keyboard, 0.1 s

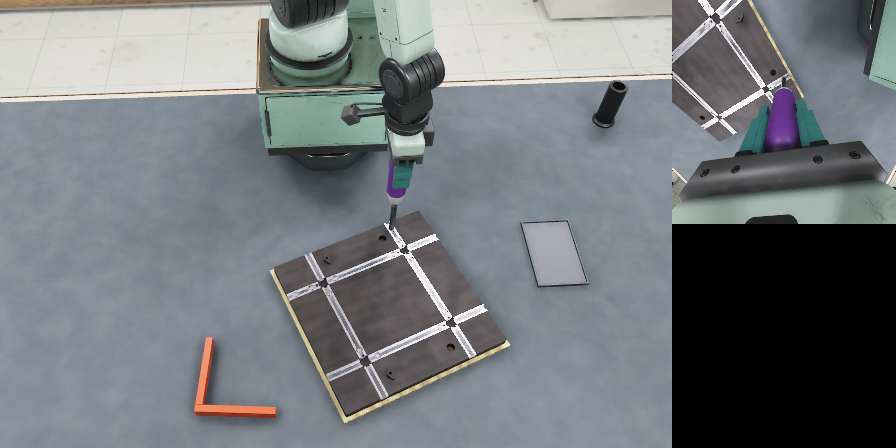R 110 881 744, 0 100 0, -9 0 100, 34. Camera 1071, 0 81 58, 100 0 0

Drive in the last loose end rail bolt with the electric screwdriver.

> d4 r6 s6 x10
